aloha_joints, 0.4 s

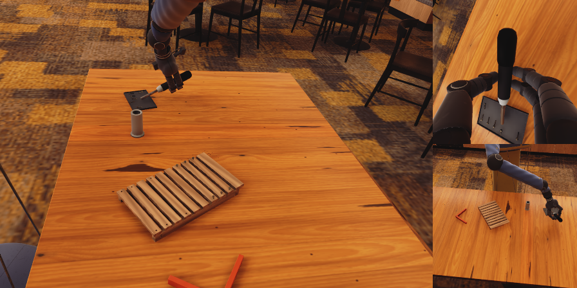R joints 79 10 -116 86 -32 -23 -113, 816 204 75, 37 38 -85, 9 -92 -37, 23, tips 0 -23 176, 15 22 178, -15 22 178. Torso joints 865. Base. Camera 274 -962 708, 46 67 -58, 86 -50 10
[1.383, 0.181, -2.024, 1.501, -0.557, -0.406, -1.979, 0.15, 0.000, -0.023, 0.176, 0.015, 0.022, 0.178, -0.015, 0.022, 0.178, 0.865, 0.000, 0.000, 0.000]

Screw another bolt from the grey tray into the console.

[1.383, 0.186, -2.024, 1.529, -0.561, -0.427, -1.968, 0.05, 0.000, -0.002, 0.168, 0.015, 0.004, 0.171, -0.015, 0.005, 0.172, 0.865, 0.000, 0.000, 0.000]
